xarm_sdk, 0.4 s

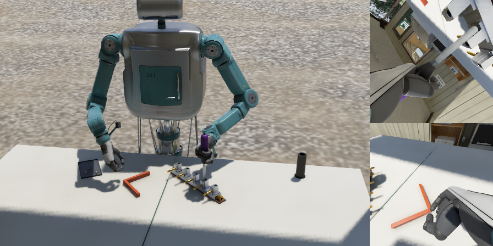R 425 -117 832, -31 53 -79, 93 1 -36, 2, tips 17 34 106, 18 60 108, 7 44 74. L 488 286 938, 80 59 1, -59 80 -12, 0, tips 35 -64 103, 20 -37 68, 5 -37 67. Base. Camera 2022 437 1841, -89 -15 -43, -16 99 -2
right.set_servo_cartesian([425.4, -116.8, 832.0, -155.4, -29.9, 77.6])
right.set_gripper_position(22)
right.move_thumb(17.1, 34.2, 106.3)
right.move_index(18.3, 59.7, 107.8)
right.move_middle(6.5, 43.6, 74.5)
left.set_servo_cartesian([487.8, 286.3, 937.6, -84.9, 83.3, -48.5])
left.set_gripper_position(0)
left.move_thumb(35.2, -63.7, 103.0)
left.move_index(19.8, -37.1, 68.1)
left.move_middle(5.5, -37.2, 66.7)
base.move(0.0, 0.0, 0.0)

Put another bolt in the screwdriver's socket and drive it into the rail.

right.set_servo_cartesian([402.8, -165.4, 825.7, -150.8, -15.3, 55.9])
right.set_gripper_position(23)
right.move_thumb(17.3, 34.9, 106.3)
right.move_index(18.3, 59.5, 107.8)
right.move_middle(6.5, 43.6, 73.8)
left.set_servo_cartesian([487.2, 286.9, 932.9, -81.8, 83.5, -45.5])
left.move_thumb(34.4, -65.6, 102.0)
left.move_index(21.3, -45.3, 57.8)
left.move_middle(5.7, -47.0, 56.9)
